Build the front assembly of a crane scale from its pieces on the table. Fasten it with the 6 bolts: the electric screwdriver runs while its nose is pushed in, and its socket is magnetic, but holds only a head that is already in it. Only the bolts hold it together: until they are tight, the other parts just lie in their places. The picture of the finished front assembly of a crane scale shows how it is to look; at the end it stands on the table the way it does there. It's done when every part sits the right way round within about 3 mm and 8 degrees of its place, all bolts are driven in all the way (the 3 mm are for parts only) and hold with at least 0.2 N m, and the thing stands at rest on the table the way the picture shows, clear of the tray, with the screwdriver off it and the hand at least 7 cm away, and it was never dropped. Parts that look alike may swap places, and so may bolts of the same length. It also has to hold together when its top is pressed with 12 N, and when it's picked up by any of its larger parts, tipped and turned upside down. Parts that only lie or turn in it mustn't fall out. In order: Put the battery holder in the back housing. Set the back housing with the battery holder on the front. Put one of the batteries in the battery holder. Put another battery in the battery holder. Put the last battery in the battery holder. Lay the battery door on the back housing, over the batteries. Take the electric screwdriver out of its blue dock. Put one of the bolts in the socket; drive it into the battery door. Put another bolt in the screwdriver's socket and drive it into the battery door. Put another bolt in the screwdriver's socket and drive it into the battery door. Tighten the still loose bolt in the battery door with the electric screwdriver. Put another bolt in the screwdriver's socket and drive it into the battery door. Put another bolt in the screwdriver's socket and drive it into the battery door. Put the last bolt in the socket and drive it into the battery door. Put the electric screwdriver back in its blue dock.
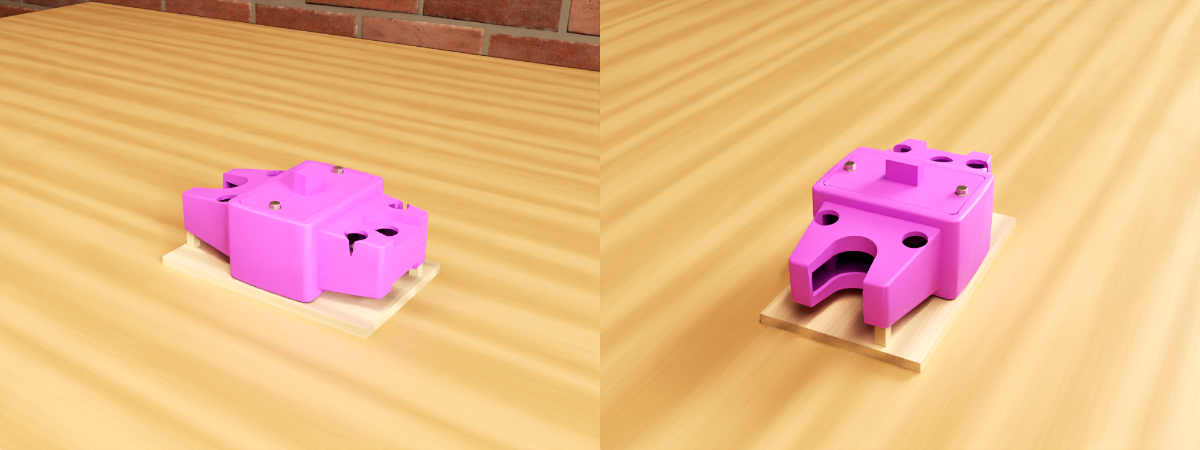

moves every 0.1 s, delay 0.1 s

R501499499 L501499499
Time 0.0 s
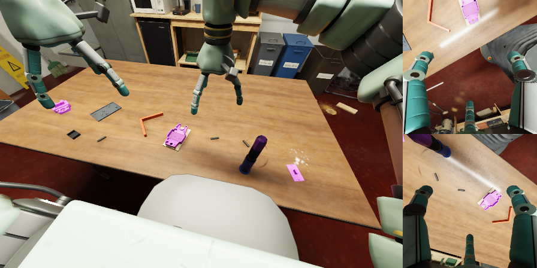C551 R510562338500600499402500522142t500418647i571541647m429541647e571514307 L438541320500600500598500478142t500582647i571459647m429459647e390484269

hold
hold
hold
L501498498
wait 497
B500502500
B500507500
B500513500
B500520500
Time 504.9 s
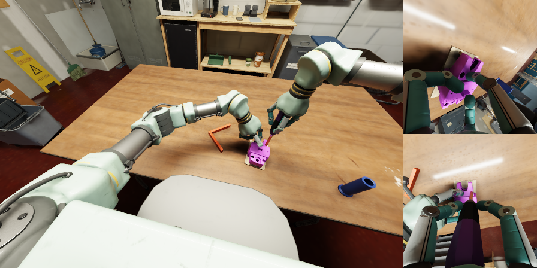C551 R572598339499600502556502417031t500476647i520511646m479512646e617534284 L563625341560579487566461564009t500500647i517491608m484491608e460584330

hold
hold
hold
hold
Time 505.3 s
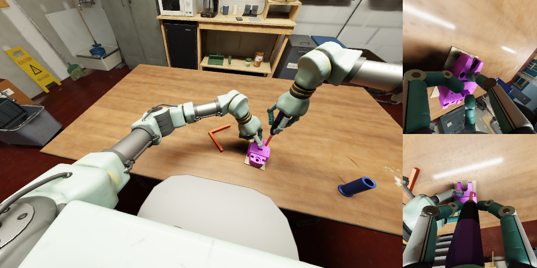C551 R572598339499600501556502417031t500476647i520511646m479512646e617534284 L563626341560579487566460564009t500500647i517491608m484491608e460584330

hold
hold
hold
hold
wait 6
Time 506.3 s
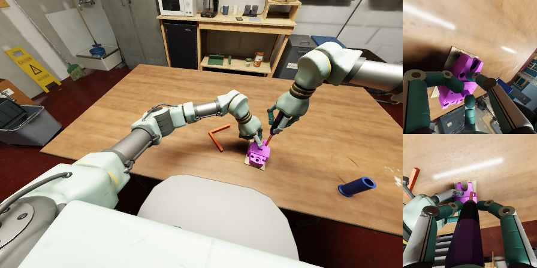C551 R572598339499600502556502417031t500476647i520511646m479512646e617534284 L563626341559579487566461564009t500500647i517491608m484491608e461584330

hold
hold
hold
hold
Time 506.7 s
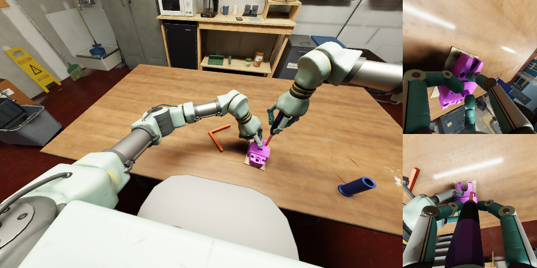C551 R572598339499600502556502417031t500476647i520511646m480512646e617534284 L563626341559579487566461564009t500500647i517491608m484491608e460584330

Rt500503499i497499499m503498499
Ri496498499m504497499
Rm504498499
hold
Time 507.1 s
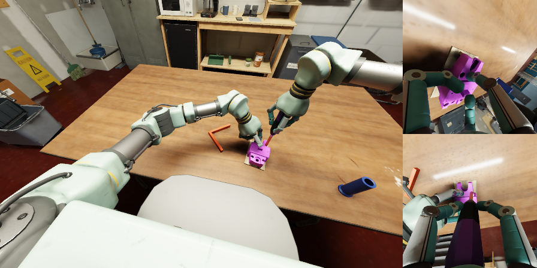C551 R572598339499600502556502417029t500477646i519511646m480511646e617534284 L563626341559579487566461564009t500500647i517491608m484491608e460584330

hold
hold
hold
Rt500502499i497499499m503498499
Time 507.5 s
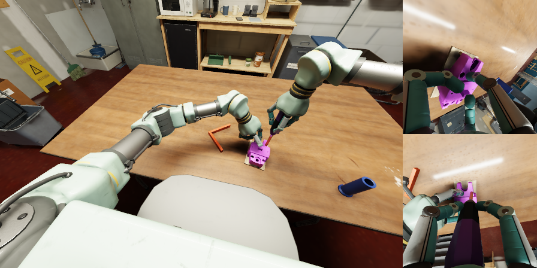C551 R572598339499600502556502417028t500477646i519510646m480512646e617534284 L563626341559579487566461564009t500500647i517491608m484491608e460584330

Rt500503499
hold
hold
hold
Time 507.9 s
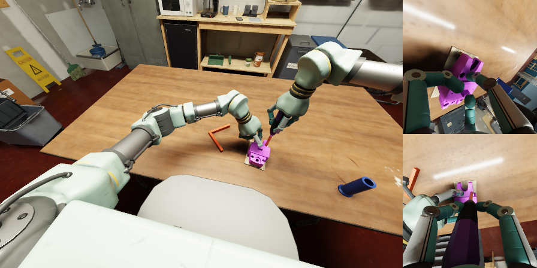C551 R572598339499600502556502417026t500479646i517510645m482511646e617534284 L563626341560579487566461564009t500500647i517491608m484491608e460584330

Rm503498499
hold
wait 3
Ri498499499
hold
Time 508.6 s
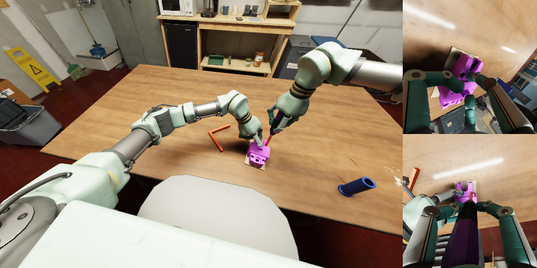C551 R572598339499600502556502417025t500479646i517510645m482511646e617534284 L563626341559579487566461564009t500500647i517491608m484491608e460584330

hold
hold
hold
hold
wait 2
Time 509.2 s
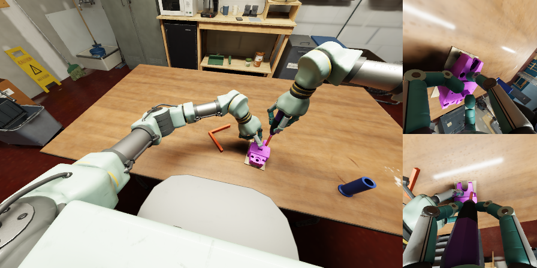C551 R572598339499600502556502417027t500477646i517510645m482511646e617534284 L563626341560579487566461564009t500500647i517491608m484491608e460584330

hold
hold
hold
hold
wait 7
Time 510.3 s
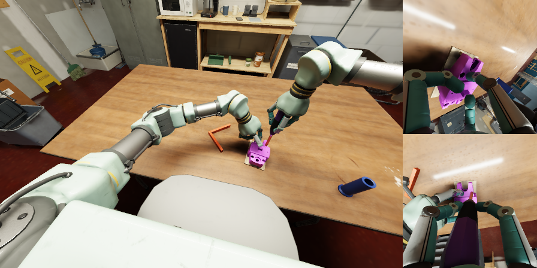C551 R572598339499600502556502417027t500477646i517510645m482511646e617534284 L563626341560579487566461564009t500500647i517491608m484491608e460584330

hold
hold
hold
hold
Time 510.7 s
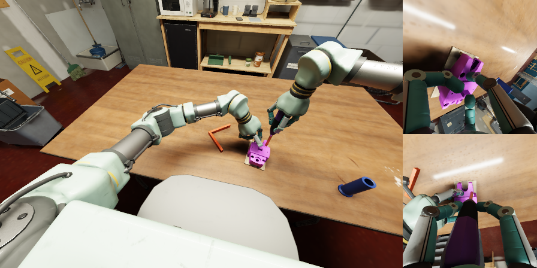C551 R572598339499600502556502417026t500477646i517510645m482511646e617534284 L563626341560579487566461564009t500500647i517491608m484491608e461584330

hold
hold
hold
hold
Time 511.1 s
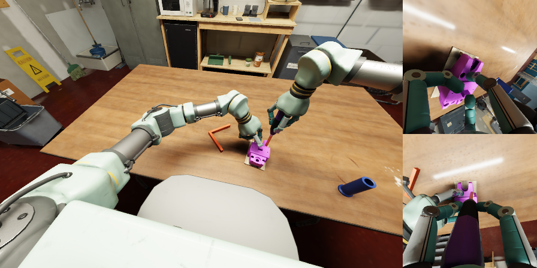C551 R572598339499600502556502417025t500478646i517510645m483510646e617534284 L563626341560579487566460564009t500500647i517491608m484491608e460584330

hold
hold
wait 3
R499498499t500505498i495497498m505497498
R499497499t500509497i491494496m509494496
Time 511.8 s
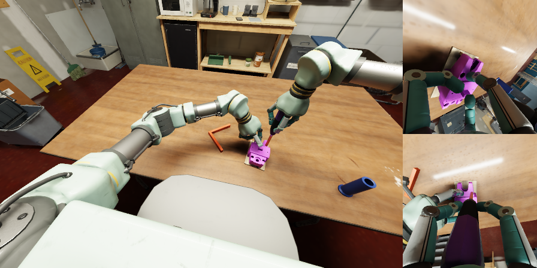C551 R572598339499600502556502417027t500477646i518511645m482511646e617534284 L563626341559579487566461564009t500500647i517491608m484491608e460584330

R499496499
R499493499
R499491499
R499488499t500509497i492494497
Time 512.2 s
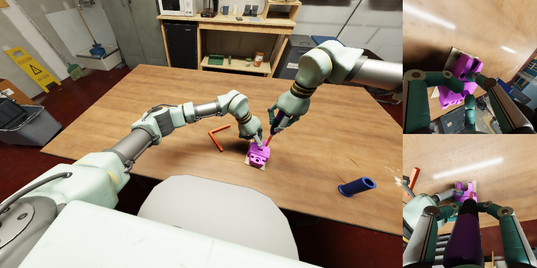C551 R572597339499600501556502417023t500479646i516510645m485509645e617533284 L563626341559579487566461564009t500500646i517491608m484491608e460584330

R498489499i491493496
hold
Ri492494496m507495497
R499500500
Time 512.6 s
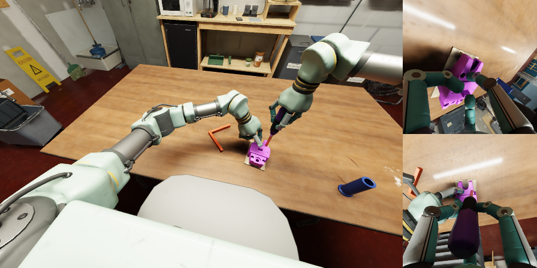C551 R571594339499600501556502417022t500479647i515510645m485509645e617531284 L563626341560579487566460564009t500500647i517491608m484491608e460584330

hold
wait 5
L499496499
L499489500
Rm508495496 L499486501
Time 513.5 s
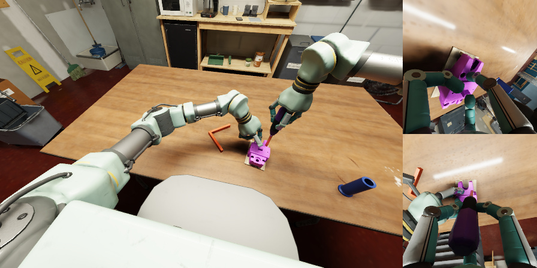C551 R571594339499600501556502417022t500478647i515510645m485509645e617531284 L563625341559580487566461564009t500500647i517491608m484491608e460584330

Rm507495496 L500488501
Ri491494496m507495497
L499497499
Rt500510496
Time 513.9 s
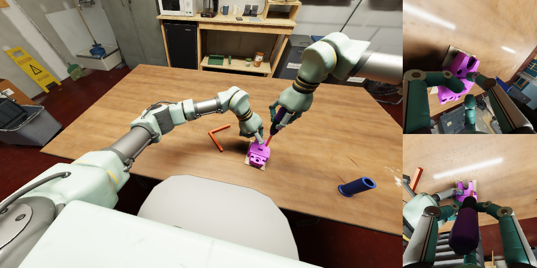C551 R571594339499600501556502417022t500478647i516510645m486510645e617531283 L563622342559580487566461564009t500500646i517491608m484491608e460582330

hold
hold
Rt500509496m507494496
hold
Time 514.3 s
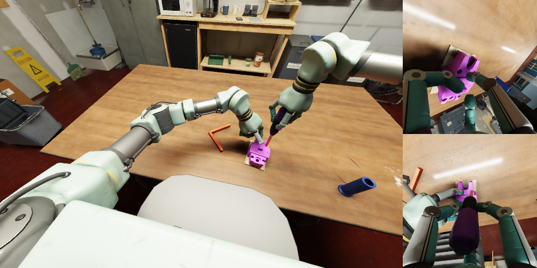C551 R571594339499600501556502417022t500479647i516510645m486510645e617531283 L563622342559579487566461564009t500500646i517491608m484491608e460582330

hold
Ri491494496
hold
hold
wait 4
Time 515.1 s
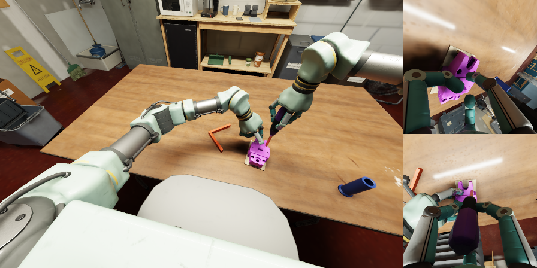C551 R571594339499600501556502417022t500478647i515510645m485509645e617531283 L563622342559579487566461564009t500500646i517491608m484491608e460582330

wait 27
Rm508495496
hold
hold
hold
hold
hold
hold
hold
hold
hold
hold
hold
hold
Ri491493495
hold
hold
hold
hold
hold
hold
